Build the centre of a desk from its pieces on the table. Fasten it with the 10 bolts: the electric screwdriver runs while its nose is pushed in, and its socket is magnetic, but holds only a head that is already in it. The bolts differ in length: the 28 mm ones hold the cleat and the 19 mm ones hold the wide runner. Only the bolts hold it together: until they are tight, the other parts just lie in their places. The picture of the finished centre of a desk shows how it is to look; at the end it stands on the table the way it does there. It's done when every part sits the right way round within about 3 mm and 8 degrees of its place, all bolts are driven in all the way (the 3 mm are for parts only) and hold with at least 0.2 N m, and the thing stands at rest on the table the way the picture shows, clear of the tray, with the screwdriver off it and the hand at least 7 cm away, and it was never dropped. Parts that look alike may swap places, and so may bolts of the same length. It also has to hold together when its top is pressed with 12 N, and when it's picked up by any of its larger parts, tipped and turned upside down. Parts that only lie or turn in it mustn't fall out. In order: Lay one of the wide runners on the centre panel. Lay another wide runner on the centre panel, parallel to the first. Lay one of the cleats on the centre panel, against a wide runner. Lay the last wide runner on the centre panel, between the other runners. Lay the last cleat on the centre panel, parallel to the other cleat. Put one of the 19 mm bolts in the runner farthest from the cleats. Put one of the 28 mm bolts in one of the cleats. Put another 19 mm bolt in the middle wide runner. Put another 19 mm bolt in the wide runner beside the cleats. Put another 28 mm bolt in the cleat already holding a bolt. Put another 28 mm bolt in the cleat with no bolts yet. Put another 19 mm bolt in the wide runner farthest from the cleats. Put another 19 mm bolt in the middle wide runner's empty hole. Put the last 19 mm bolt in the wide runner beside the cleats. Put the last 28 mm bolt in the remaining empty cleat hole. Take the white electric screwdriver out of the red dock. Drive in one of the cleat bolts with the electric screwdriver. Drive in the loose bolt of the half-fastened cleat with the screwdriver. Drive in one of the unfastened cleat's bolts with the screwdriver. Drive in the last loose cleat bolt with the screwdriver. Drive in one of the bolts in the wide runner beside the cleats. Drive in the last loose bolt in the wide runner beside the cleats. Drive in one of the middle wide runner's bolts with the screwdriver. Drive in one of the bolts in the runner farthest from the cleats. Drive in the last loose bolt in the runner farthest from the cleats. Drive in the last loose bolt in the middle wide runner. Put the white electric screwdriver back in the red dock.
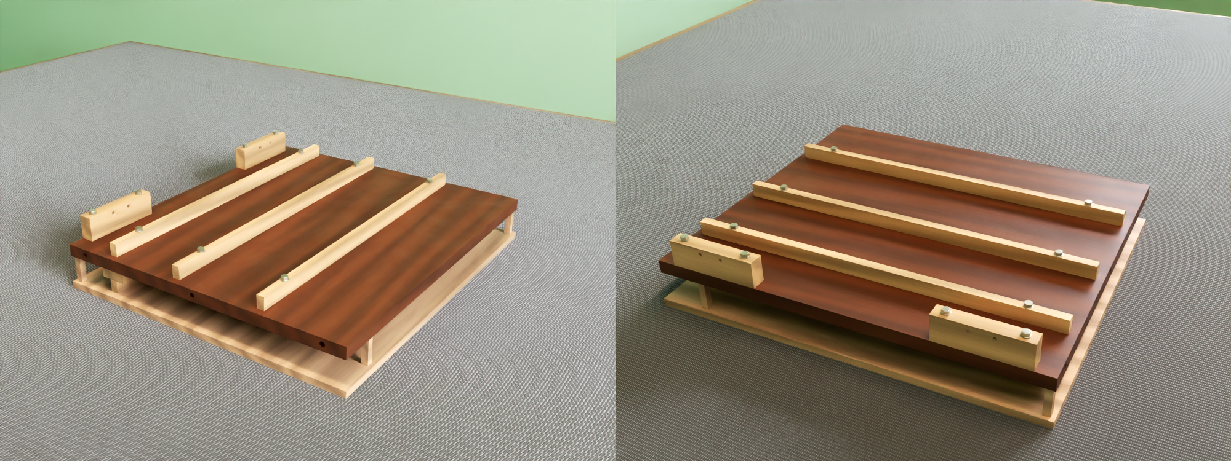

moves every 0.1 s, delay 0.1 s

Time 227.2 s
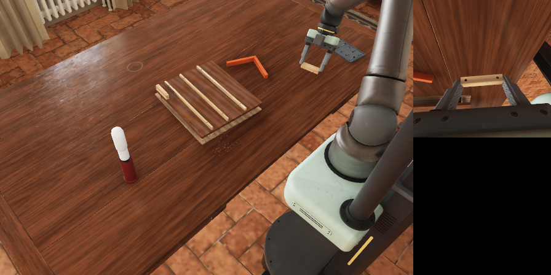C550 R603717518472587460576494435071e633609475

R455500477509501489500
R457501478509502490500
R458499478510502490500e466481480
R459498477510501489500
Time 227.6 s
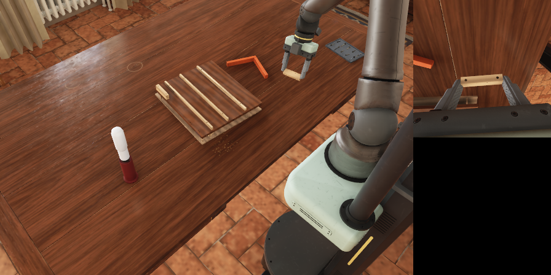C550 R584717508487596474573491432071e617597466

R459497475509501490500
R460497474509502490500
R461497473510502490500
R460498474510502490500
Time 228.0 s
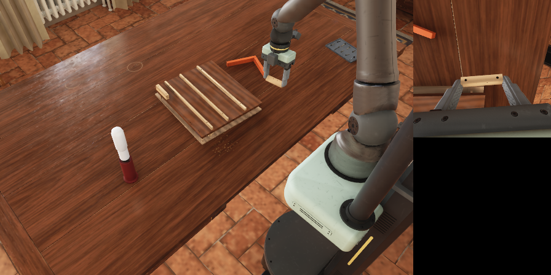C550 R563716495505599490569490428071e596589454

R459498475510502490500
R459498476510501490500e464501481
R459498476510501490500
R459499475511502490500
